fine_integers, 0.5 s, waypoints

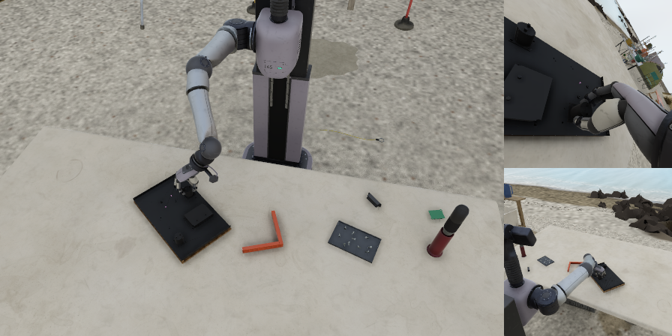R 645 -198 61, 0 1 -100, 37 -93 -1, 21, tips 12 22 104, 20 56 105, 5 56 105, -8 36 47. Base. Camera 1398 211 1125, -64 -15 -76, -22 98 -1
64491,-19810,6067,-30730,-5831,-51,2110,1245,2213,10440,1980,5595,10527,510,5570,10531,-834,3574,4719,0,0,0

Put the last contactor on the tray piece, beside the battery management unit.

64486,-19840,5064,-30661,-5734,-159,622,1274,3197,10243,1880,4995,10327,489,5014,10323,-829,3503,4773,20,0,1
